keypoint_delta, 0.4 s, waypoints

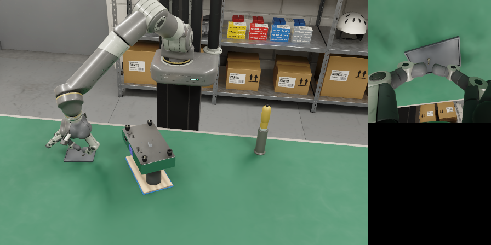R -369 994 1253, 1 98 18, -95 -5 31, 8, tips 0 -17 158, 30 125 157, 0 14 160, -30 125 157. Base. Camera 1031, 2 56 83, 100 -3 0

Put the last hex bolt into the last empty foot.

R501530504503500498495499501t500500500i500500500m500500500r500499500 B500500500
